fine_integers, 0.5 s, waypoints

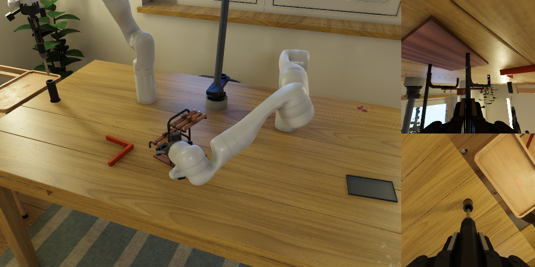R 221 -739 311, 0 0 -100, -63 -78 0, 30. L 472 -6 96, -69 -59 -42, 64 -76 1, 6. Camera 1344 449 814, -77 -30 -57, -36 93 -1
22148,-73944,31121,29608,-10443,15,3046,47201,-637,9650,22265,8089,-14257,620

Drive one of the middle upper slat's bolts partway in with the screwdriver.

23739,-71322,31483,29591,-10434,21,2075,47114,-527,8786,22325,8216,-14280,0
